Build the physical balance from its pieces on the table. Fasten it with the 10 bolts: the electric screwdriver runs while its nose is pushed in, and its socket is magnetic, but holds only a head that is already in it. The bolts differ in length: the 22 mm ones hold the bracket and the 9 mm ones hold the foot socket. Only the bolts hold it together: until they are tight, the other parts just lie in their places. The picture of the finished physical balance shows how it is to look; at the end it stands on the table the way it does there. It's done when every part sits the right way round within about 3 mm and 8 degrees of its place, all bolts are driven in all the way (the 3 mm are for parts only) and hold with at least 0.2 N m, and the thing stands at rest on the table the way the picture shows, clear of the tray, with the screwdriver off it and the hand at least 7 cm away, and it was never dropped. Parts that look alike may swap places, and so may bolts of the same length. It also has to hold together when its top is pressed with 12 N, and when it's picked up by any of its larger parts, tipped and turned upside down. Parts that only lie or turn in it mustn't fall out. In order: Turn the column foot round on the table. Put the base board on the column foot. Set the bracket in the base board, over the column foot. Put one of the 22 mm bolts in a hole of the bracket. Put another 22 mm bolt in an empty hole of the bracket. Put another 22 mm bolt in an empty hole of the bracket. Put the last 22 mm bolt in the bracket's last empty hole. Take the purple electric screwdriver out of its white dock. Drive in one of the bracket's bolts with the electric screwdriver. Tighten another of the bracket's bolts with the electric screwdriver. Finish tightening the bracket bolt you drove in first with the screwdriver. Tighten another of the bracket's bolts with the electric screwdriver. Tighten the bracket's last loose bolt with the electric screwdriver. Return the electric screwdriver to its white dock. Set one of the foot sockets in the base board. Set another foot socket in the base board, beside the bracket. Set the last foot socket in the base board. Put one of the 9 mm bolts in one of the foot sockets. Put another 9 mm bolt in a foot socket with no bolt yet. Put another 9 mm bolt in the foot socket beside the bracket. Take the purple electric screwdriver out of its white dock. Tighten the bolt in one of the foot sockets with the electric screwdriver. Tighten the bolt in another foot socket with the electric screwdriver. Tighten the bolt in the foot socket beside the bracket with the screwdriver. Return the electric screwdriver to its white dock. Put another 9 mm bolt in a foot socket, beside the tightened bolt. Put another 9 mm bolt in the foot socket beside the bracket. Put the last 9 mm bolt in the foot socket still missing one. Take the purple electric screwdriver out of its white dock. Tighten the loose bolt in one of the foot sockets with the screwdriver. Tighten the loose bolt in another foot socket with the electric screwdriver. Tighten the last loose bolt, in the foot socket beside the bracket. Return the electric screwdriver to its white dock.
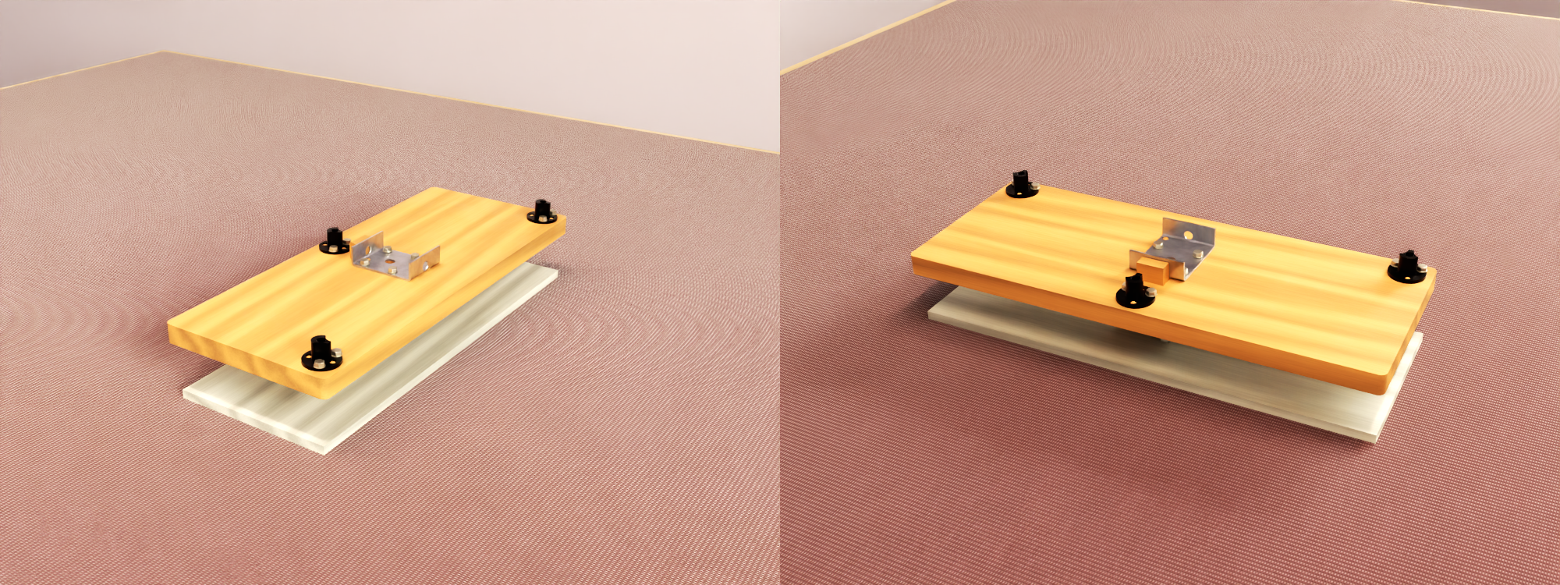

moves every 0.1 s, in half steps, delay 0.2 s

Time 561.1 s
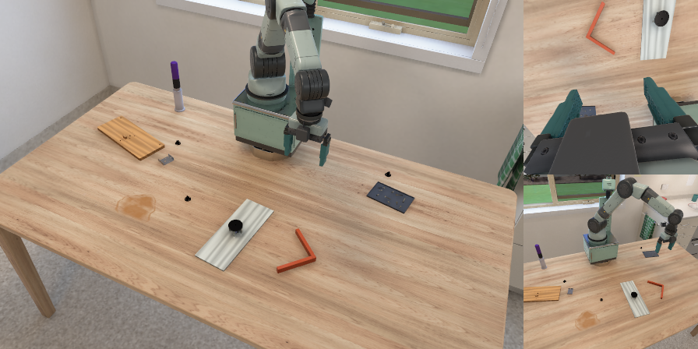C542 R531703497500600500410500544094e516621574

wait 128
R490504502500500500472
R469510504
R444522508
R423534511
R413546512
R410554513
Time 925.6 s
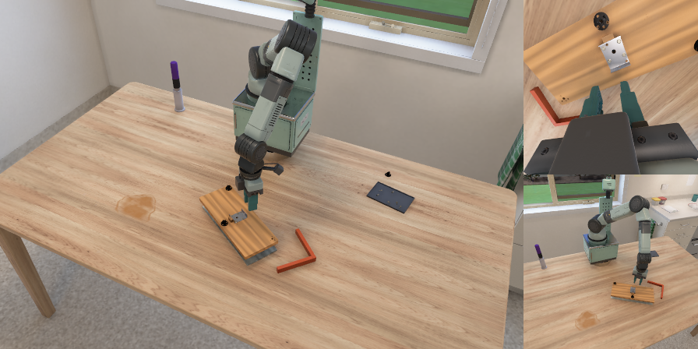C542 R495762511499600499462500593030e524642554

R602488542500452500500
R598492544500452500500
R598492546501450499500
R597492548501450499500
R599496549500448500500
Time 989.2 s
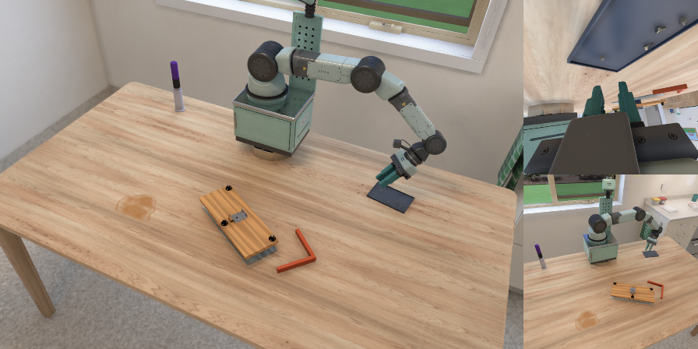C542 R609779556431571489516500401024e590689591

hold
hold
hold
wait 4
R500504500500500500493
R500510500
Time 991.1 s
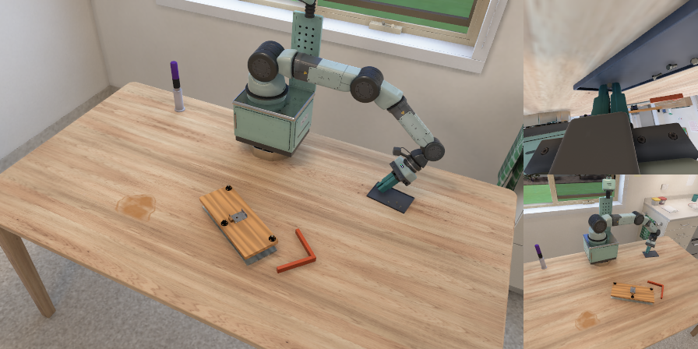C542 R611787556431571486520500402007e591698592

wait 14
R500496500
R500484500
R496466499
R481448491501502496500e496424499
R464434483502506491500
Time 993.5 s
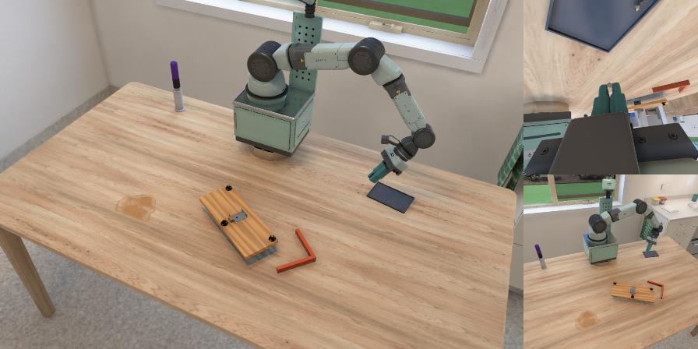C542 R597770551438578492513499401006e585670588

R411470467502516477500
R408476467502516477500
R409480469500516476500
R409482469497518476500
R410484472496518475500
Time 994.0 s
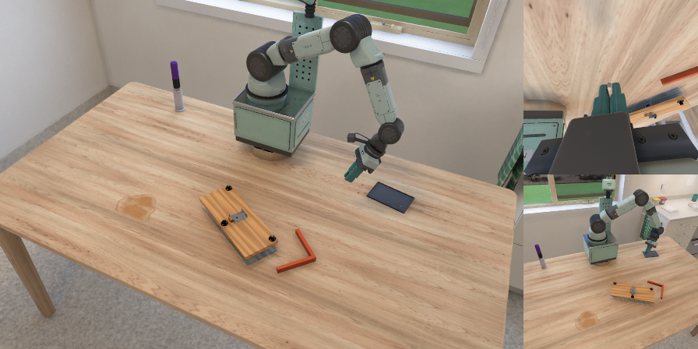C542 R573762542455589500498500400006e568647579

R408486470496518472500
R407488469496520472500
R409490469495520473500
R406492466493520472500
R409494466493518472500
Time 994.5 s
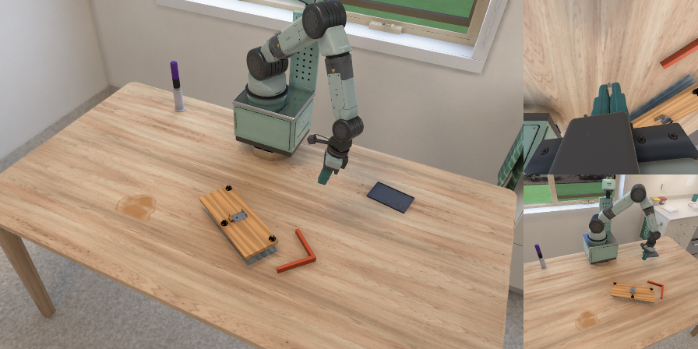C542 R550758534478598503481499402006e545633572

R408496465492518473500
R405498465490520472500
R405500465490520472500
R403502463489520474500
R403504463488520475500
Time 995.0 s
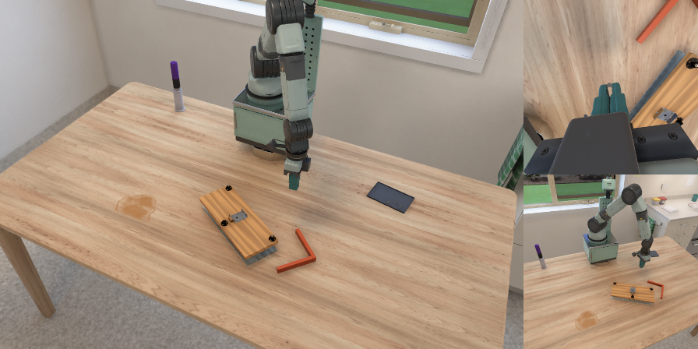C542 R526757525503600497464498407006e516628566

R406508463486518477500
R406510463486518477500
R405514465488516478500
R405514465486516479500
R404516466485516481500
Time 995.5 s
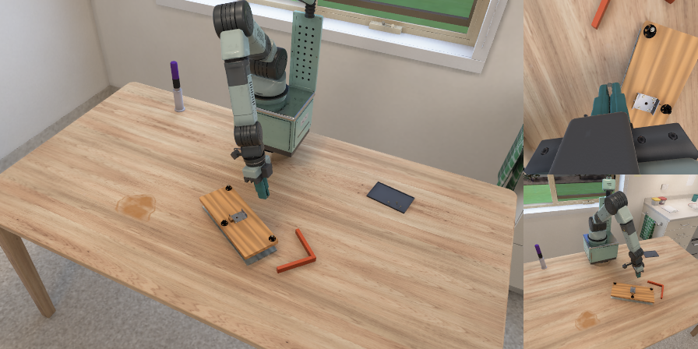C542 R501759515523596484449498414006e480632565

R402520468486516482500
R405526470486514482500
R414530476487512485500e411568535
R437536483491510489500
R461540489494506495500
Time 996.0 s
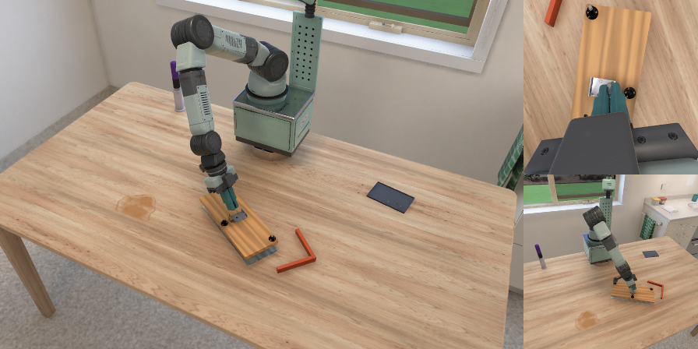C542 R476764507536588469437498422006e448647574

R483534495497504497500
R493524499
R500514500
hold
hold
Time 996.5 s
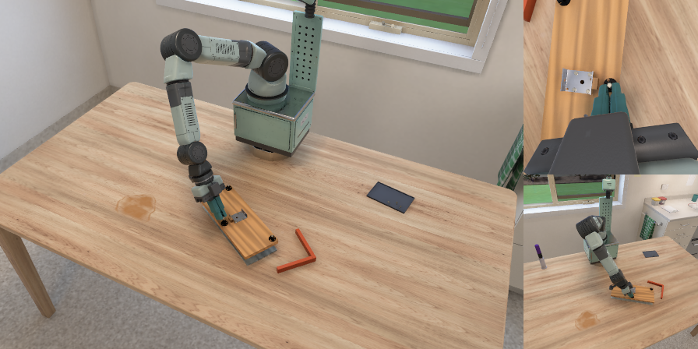C542 R469772505538585464434498425006e438659576

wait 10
R500502500
R500504500
R500506500
R500506500
R500504500
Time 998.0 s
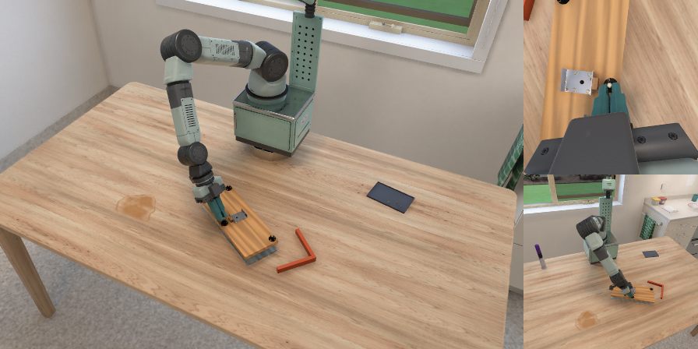C542 R469773505538585464434497425006e438659576

hold
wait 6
R500500500500500500518
hold
hold
hold
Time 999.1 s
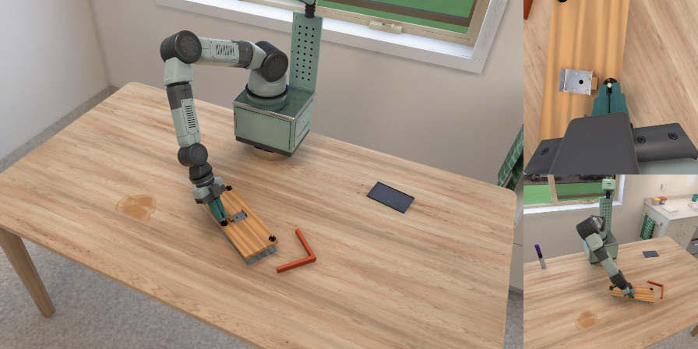C542 R469774505538585464434497425006e438660576

hold
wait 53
R500490500
R500472500
R492446506500502500500
R480426517501506501504
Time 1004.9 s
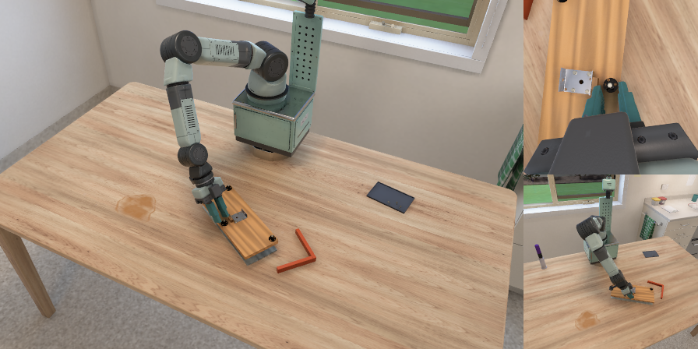C542 R469773505538585464434497425024e438660576

R465418530501510501500
R450422546503516503506
R439434558504520504500
R436444564506522503511
R437452569506522503500
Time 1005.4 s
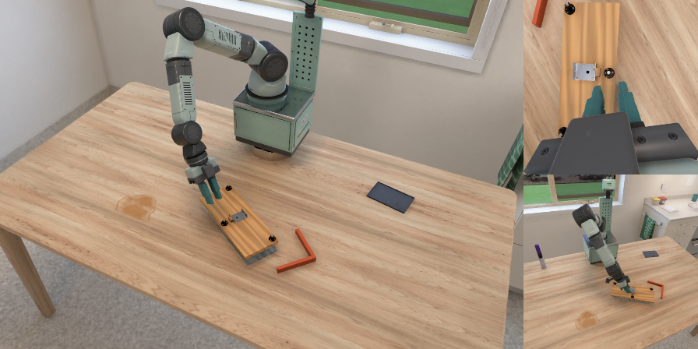C542 R462756511534586462429497430024e441644587

R435458574506524503504
R436462577506526503500
R436464582507526504504
R439466585507526504500
R443470586509528502504
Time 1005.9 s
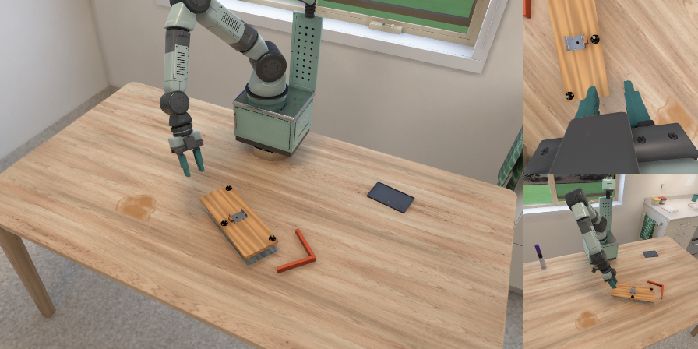C542 R445743529523589460415498447039e445630605

R442474590509530502500
R446476592509530502504
R450478593509530502500
R452478591509530502503
R452480597510532501500
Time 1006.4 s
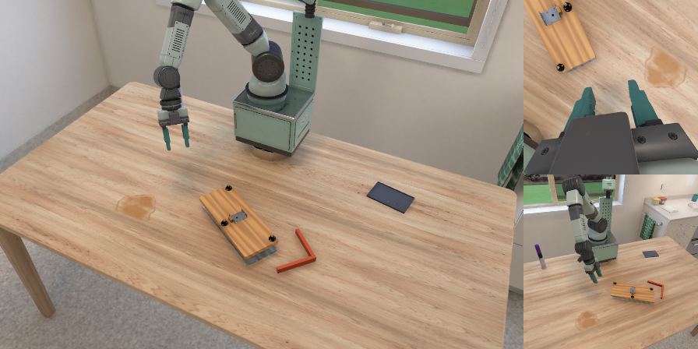C542 R430735552510592462405498470051e454620620

R454480598508532500500
R456482598508532500500
R459486601508534500500
R464486602511534499500
R466488602510534498505
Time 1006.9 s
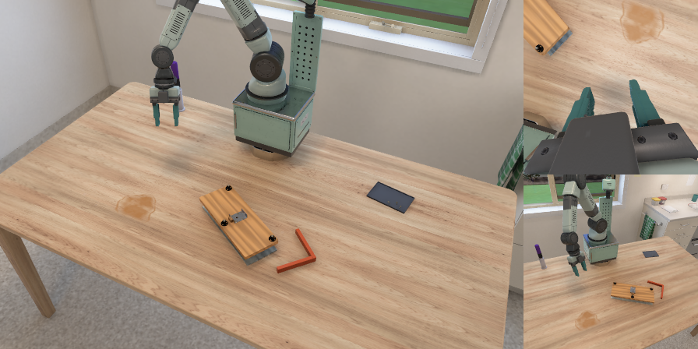C542 R418730577499595468400499498054e463614628

R469488605510534498500
R472492605510534498500
R475492604511534497497
R478492604510534495500
R479494609510534495500
